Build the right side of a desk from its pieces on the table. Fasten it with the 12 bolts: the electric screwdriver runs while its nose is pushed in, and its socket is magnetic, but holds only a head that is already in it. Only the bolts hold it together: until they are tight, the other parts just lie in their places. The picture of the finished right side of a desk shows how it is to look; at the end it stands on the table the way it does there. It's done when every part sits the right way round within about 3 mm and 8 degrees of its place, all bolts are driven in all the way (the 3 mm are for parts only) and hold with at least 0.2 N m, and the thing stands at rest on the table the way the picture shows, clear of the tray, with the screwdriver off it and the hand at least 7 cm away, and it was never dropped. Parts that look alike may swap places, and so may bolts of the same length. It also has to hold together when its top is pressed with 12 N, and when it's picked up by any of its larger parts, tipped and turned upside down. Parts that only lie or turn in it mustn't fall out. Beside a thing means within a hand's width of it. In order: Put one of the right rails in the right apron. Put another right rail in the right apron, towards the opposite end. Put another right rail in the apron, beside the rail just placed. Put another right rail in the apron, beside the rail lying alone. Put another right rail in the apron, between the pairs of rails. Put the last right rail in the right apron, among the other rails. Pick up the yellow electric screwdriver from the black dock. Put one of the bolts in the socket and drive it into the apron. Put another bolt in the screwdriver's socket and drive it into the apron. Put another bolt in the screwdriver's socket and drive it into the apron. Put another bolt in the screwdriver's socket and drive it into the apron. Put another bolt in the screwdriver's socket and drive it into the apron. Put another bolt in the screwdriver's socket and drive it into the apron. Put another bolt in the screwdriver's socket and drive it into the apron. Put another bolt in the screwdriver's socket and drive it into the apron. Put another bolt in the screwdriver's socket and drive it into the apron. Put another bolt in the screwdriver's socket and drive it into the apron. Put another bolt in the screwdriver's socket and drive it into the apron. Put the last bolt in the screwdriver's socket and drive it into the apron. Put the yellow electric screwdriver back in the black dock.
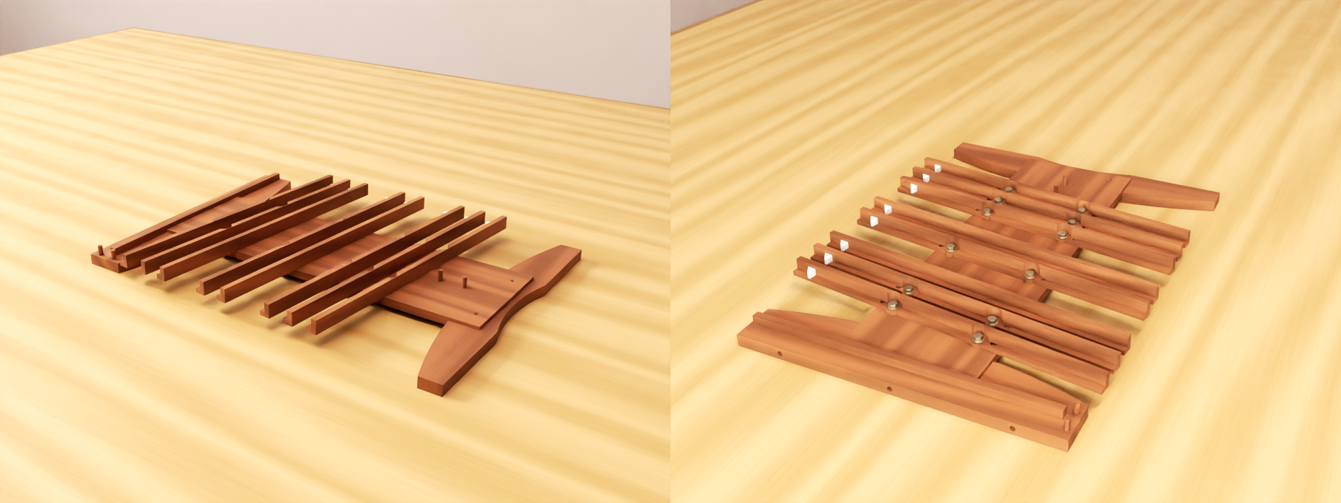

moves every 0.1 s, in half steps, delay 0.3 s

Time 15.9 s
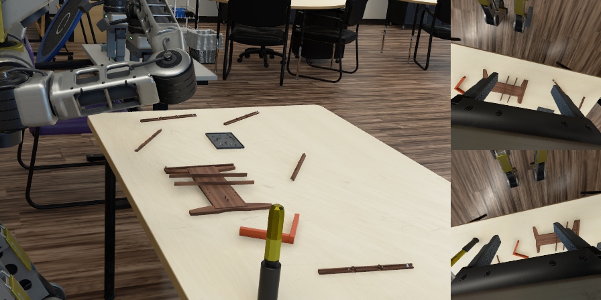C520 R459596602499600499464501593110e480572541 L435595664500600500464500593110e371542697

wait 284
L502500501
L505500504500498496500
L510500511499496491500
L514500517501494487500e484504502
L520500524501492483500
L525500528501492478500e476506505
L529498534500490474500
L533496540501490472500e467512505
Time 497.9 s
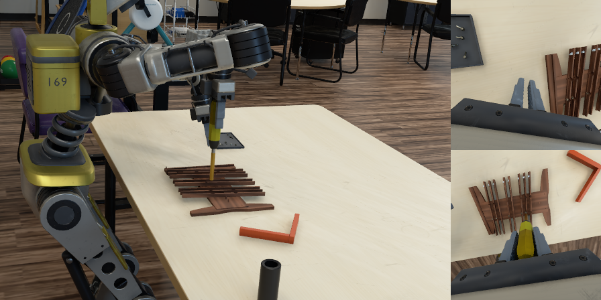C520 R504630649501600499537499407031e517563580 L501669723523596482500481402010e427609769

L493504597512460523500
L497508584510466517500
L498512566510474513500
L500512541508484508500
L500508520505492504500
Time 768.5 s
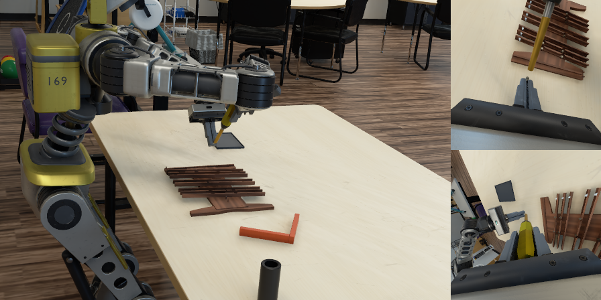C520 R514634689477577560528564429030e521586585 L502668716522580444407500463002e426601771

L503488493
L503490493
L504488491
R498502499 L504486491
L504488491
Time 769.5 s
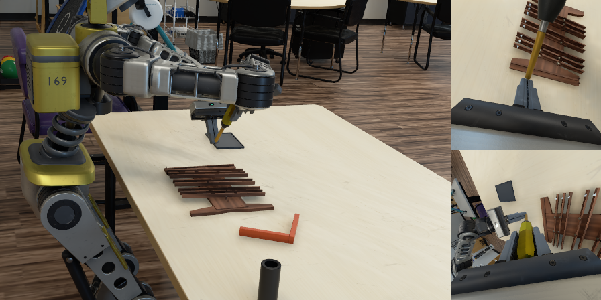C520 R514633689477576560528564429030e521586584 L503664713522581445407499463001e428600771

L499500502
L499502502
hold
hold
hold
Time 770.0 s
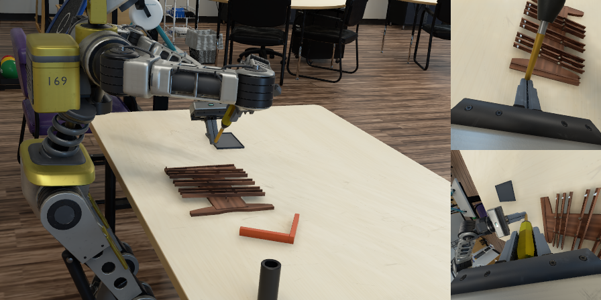C520 R514633689477576560528565429030e521586584 L503665713522580444407500463001e427600771

hold
hold
hold
hold
hold
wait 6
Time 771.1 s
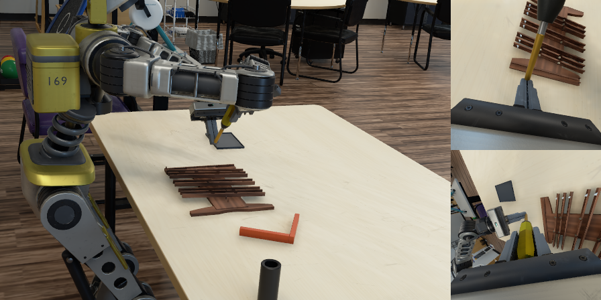C520 R514634689477576560528565429030e521586584 L503665713522580444407500463001e427601771

hold
hold
hold
hold
L500500500500500500514
L500500500500500500509
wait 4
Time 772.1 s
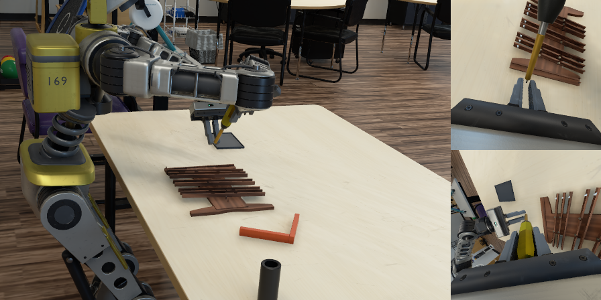C520 R514634689477577560528564429030e521586584 L503665713522580444407500463012e427601771

hold
R500496500 L498500504
R501494498 L497500507
R502490490498500499500 L495498511500502500500
R503488477493500497500e498478490 L492496508498504499500
R507490457483500493500 L494498489496508500500
R512492438474500489500 L499500462495514502500
R515496415461500485500 L504504430493522501500
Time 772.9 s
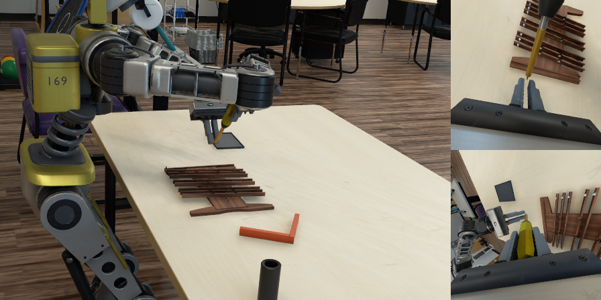C520 R514633688477577559528564428030e521586584 L502665714522580444407500463009e426601771

R516496398451500481500 L507504407489526500500e559518475
R514496391450500481500e486450483 L507504398487526499500
R516496392451500481500 L507500397487526499500
R515496409459500484500 L506500396487528499500
R510500430468500488500 L504502399486526498500
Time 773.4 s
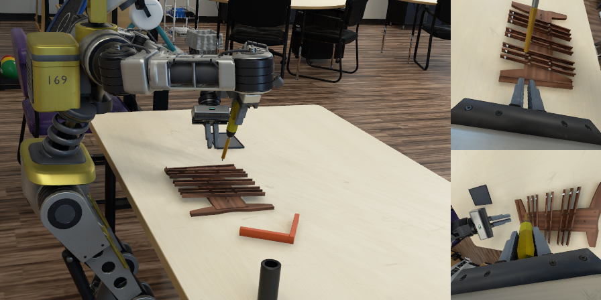C520 R517631669488593534535537414030e519575579 L503665701512576436402497478009e434603768

R505506459479500493500 L504502404486524498500
R502508481491500496500 L505504408486524496491
R501506494 L504508425488518497500
L502514444490512498500
L503514468494508498500
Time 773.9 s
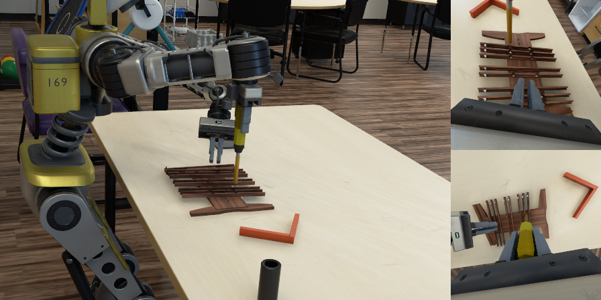C520 R520632648500600502537502407030e517568576 L504666674496567426400497503009e450612756

L501512487
L501508498
L500504500
hold
hold
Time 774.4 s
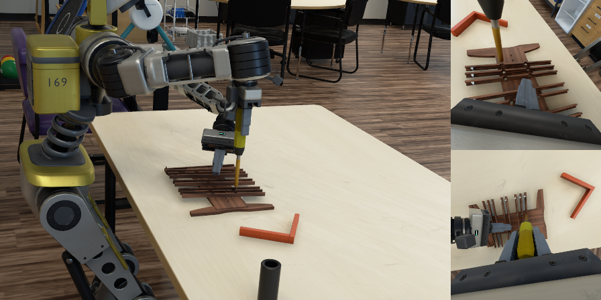C520 R521633647501600501537500407030e517568576 L505669661488562422401500515000e456617747

hold
R500498500498500499500
hold
hold
hold
hold
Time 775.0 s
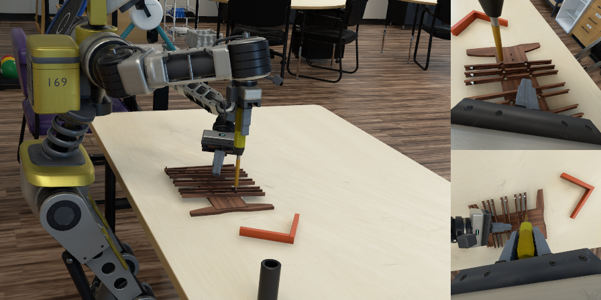C520 R521633647501600500537500407030e517568576 L505669661489562422401500514000e456618747

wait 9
R500500500 L500502500
R500504500 L500506500e502496496
R500508500 L498512499
R498512499 L498516499
R498516499 L500518500
R500514500 L502512501
R500510500 L502508501
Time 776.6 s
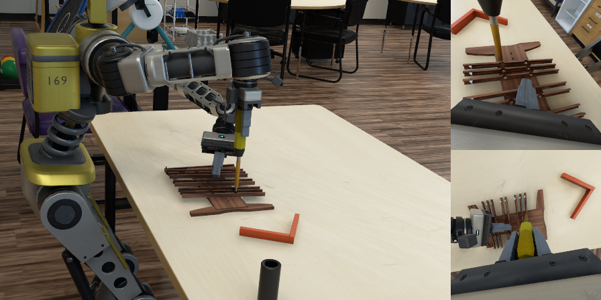C520 R521634647501600500537500407030e517568576 L505671661489562422401500514000e456617747

R500506500
R500508500 L500504500
R500508500
hold
L500504500
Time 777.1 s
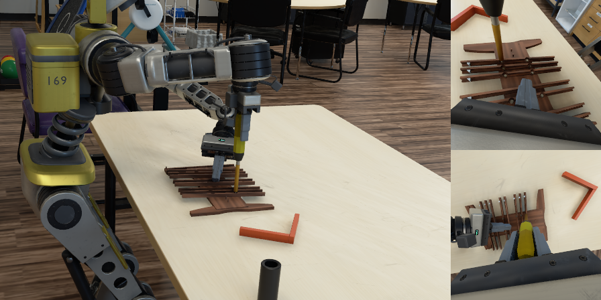C520 R520637647501600500537499407030e518569577 L505673661489562422401500514000e456619746

R500506500
hold
hold
hold
hold
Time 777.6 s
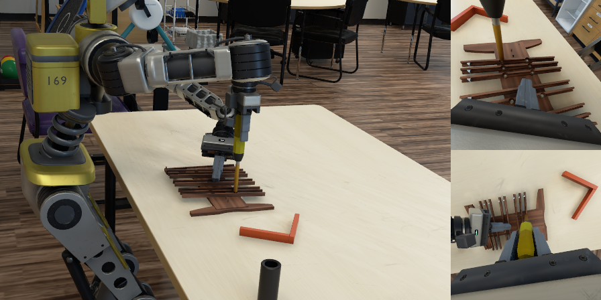C520 R520637647501600500537499407030e518570577 L505673661489562422401500514000e456619745

hold
hold
hold
R502504501
R502500501
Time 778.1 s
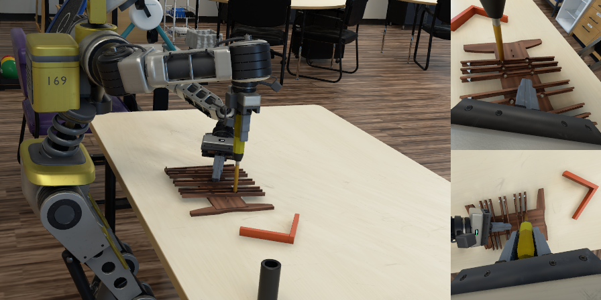C520 R520637647501600500537500407030e518570577 L505673661489562422401500514000e456619745

R502494501
R502488501
R502486501
R500488500
R501492498
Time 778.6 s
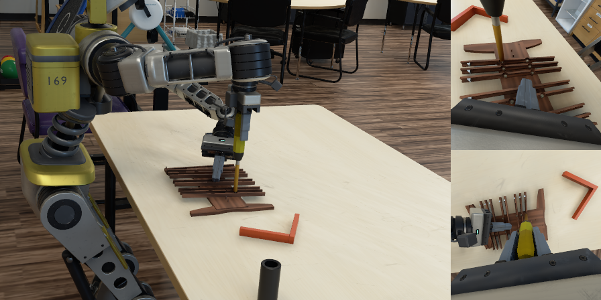C520 R520636648501600500537499407030e518569577 L505673661489562422401500514000e456619745

hold
hold
hold
hold
hold
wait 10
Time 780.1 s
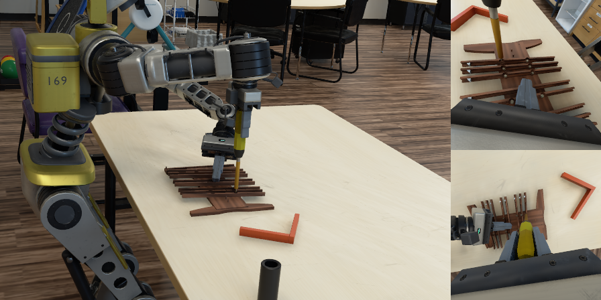C520 R521634647501600500537500407030e517569576 L505673661489562422401500514000e456619745

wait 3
R499500502
R499502502
R499506502
R501510503
R501510503
R500508500
R500506500
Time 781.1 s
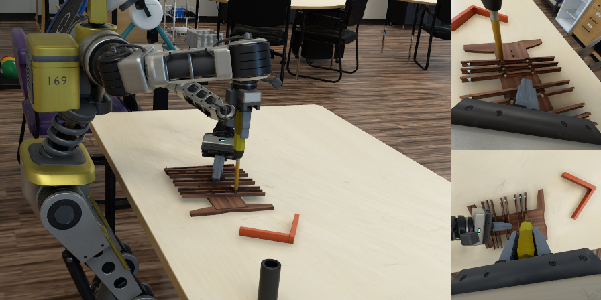C520 R520635648501600500537500407030e518569577 L505673661489562422401500514000e456619745

R500508500
hold
hold
hold
hold
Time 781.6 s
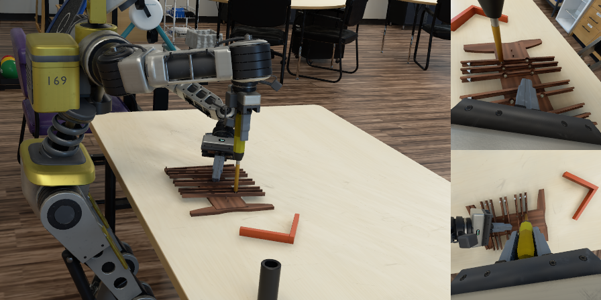C520 R520637648501600500537499407030e518570577 L505673661489562422401500514000e456619745

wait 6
R501504498
R501500498
R498496499
R498494499
hold
R500494500
R500498500
R500502500
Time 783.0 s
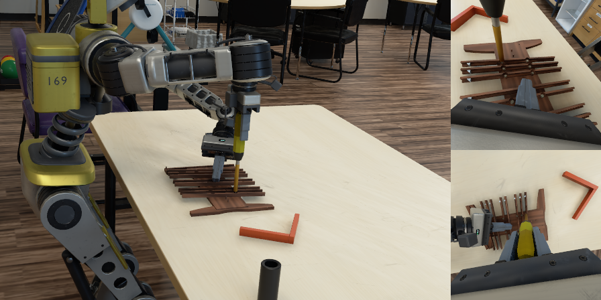C520 R520636648501600500537499407030e518570577 L505673661489562422401500514000e456619745

R500506500
R500508500
R500506500
hold
R500500500
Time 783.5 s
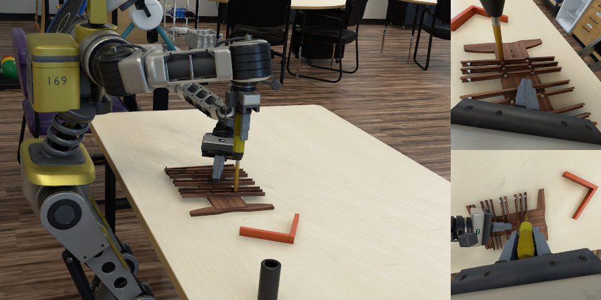C520 R520637648501600500537500407030e518570577 L505673661489562422401500514000e456619745

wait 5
R500500500
R500502500
R500506500
R500508500
R500512500
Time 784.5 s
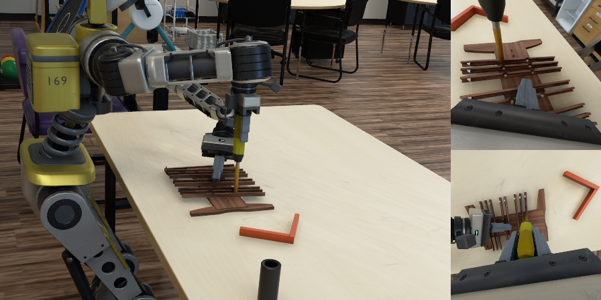C520 R520638648501600500537499407030e518570577 L505673661489562422401500514000e456619745

R500512500
R502512501
hold
hold
R500508500
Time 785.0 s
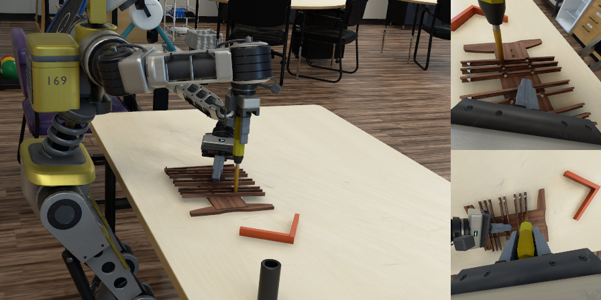C520 R520639648502600500537499407030e518571577 L505673661489562422401500514000e456619745

hold
R501508498502500501500
hold
R500508500 L500504500
hold
